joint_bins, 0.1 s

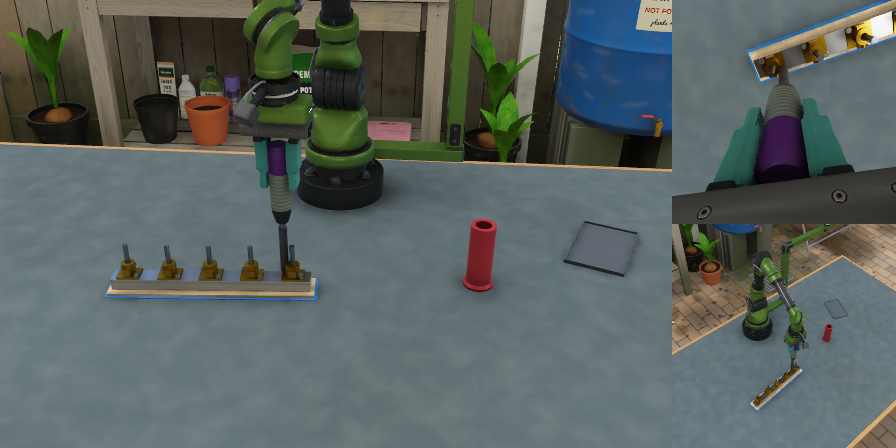R joints 8 5 0 111 -21 75 154, 339 -50 191, -1 0 -100, -7 -100 0, 31. Camera 1293 145 668, -86 -10 -50, -11 99 -1

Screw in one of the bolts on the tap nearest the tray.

128 128 128 128 128 127 129 0
